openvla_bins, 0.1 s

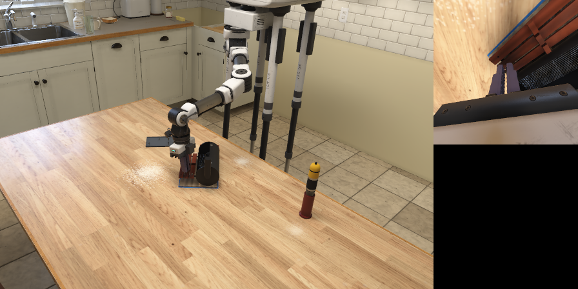R -126 96 1471, 8 90 44, 51 -41 75, 6. Base. Camera 891, 4 -87 -50

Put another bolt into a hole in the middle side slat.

127 129 129 128 128 128 11 128 128 128
